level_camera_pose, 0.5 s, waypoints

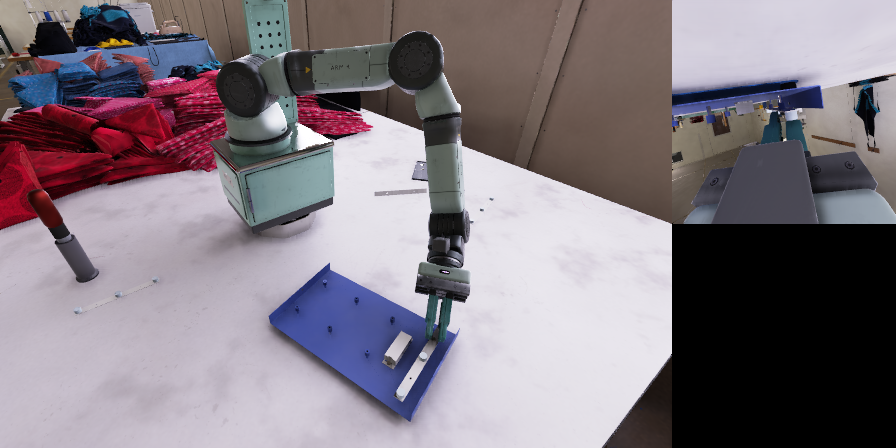R 163 504 370, -28 41 -87, 95 0 -31, 11. Camera 553, -2 58 82, 100 3 0
R541626343472541413595500469011

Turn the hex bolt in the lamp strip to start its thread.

R541624343472541413595500469011
